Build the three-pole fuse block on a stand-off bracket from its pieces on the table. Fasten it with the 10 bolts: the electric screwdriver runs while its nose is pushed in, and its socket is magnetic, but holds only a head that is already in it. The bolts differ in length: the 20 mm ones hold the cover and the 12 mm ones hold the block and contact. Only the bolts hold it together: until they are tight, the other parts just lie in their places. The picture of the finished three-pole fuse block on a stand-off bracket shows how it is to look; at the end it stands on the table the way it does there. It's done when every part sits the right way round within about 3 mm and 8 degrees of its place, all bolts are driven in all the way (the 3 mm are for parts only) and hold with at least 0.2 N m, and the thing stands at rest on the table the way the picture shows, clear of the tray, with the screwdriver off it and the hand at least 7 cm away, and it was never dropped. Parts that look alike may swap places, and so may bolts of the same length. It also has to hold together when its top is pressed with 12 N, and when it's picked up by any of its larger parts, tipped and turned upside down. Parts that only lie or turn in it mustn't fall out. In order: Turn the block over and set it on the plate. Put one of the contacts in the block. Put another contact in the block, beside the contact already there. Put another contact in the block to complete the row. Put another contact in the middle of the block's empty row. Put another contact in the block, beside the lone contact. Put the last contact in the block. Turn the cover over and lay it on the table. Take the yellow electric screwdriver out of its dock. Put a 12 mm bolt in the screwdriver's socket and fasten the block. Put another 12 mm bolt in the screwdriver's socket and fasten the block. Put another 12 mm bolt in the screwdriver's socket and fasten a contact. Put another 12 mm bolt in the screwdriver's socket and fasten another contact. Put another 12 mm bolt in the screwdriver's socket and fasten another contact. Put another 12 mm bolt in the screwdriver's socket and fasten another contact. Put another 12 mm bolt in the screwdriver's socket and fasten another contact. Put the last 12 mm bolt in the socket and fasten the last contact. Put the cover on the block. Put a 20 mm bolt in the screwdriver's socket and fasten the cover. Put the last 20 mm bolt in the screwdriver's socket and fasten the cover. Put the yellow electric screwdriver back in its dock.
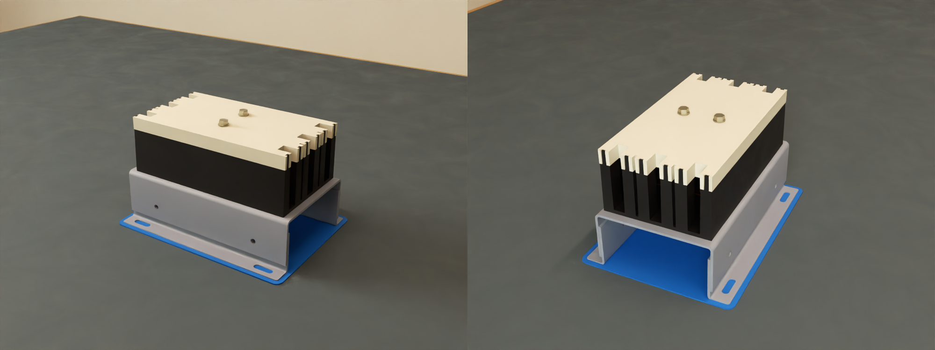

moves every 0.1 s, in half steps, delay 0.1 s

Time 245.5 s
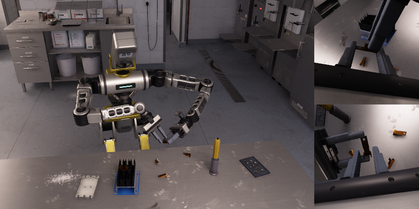C529 R508734568560576474431533436026e404696568 L510735565431533436453547575043e574701666

hold
hold
R500500500500500500493
hold
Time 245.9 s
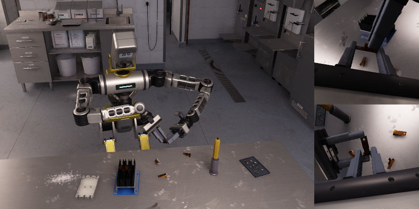C529 R508734568560576474431533436017e404696568 L510735565431533436453547575043e574701666

hold
hold
R500500500500500500493
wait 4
L500500500500500500516
hold
hold
hold
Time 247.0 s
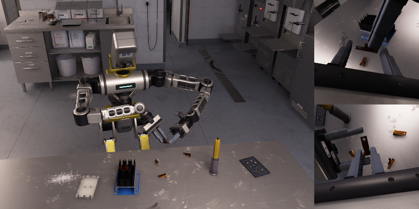C529 R508734568560576474431533436017e404696568 L510735565431533436453547575059e574701666

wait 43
R490494498495492503500 L512494510
R474486497488482508500 L530486526
R463488489479466516500 L553490524513496498500
R459500478469448523500 L572504507529490495493
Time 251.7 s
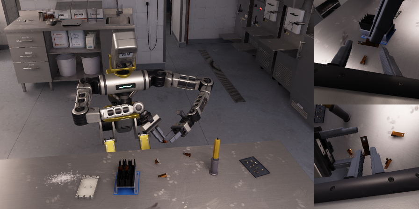C529 R504732567559577475436526428017e400693567 L514733568431534436453546575059e575699671

R459510470465438526500 L579522488546484492500
R457512468465436526500 L577538482557476488500
R457510468465434524500 L569546490562470485500
R457512470467434524500 L562546503562464483500
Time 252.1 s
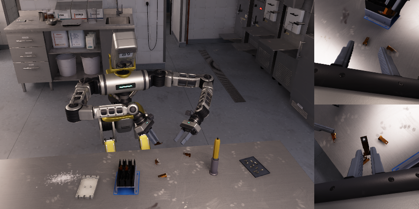C529 R495734561554582480473495404017e393689567 L530739566443560444444522580052e575694667

R457510470467434522500 L554544516559462480500
R457512470468432521500 L547540523557458478500
R456512472470430521500 L537540531555456476500
R458510472470430521500 L527538540552456473500
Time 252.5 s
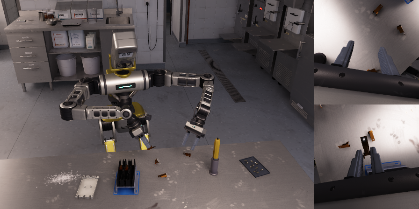C529 R487736556549586485517473405017e388688567 L540747569464584460427501568052e574691661

R459510470470428519500 L514536547545458474500e492478466
R459512468472428517500 L503530551537460474500
R459512468474428518500 L495522552531466477500
R461512470474428518500 L489516549524474482500
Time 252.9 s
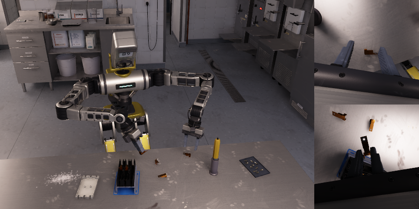C529 R477738548543590491570461440017e382688568 L544756580493599487408499539052e572686653

R463510471475430514500 L486510540515480484500
R462512473479434512500 L488510530510486488500
R469520480484446509500 L495506517507492493500
R480530486489462506500
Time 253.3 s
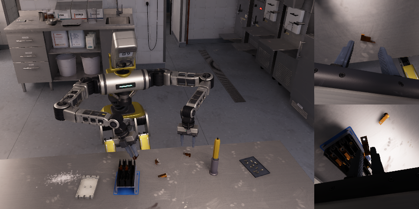C529 R469741543537593495591463483017e381689568 L542758588505600497404505527052e572686652

R487534492493480505500 L500500502
R494530497
R500518500
R500508500
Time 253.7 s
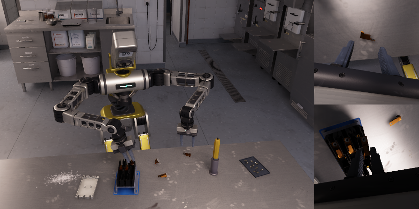C529 R466748541535594497594465501017e380692568 L542758589505600498404506526052e572686652

R500502500500498500500
hold
hold
hold
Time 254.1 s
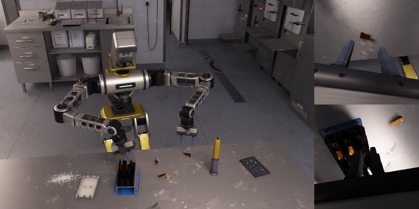C529 R466748541535594497594465502017e380692568 L542758589505600498404506526052e572686652

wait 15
R500502500
R498506500
R498508500
R498506500
R498506500
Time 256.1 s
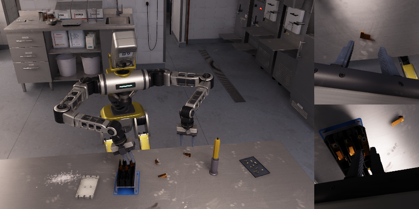C529 R466749541535594497594465502017e380693568 L542758589505600498404506526052e572686652

hold
R498504500
R498504500
R498504502500500502500
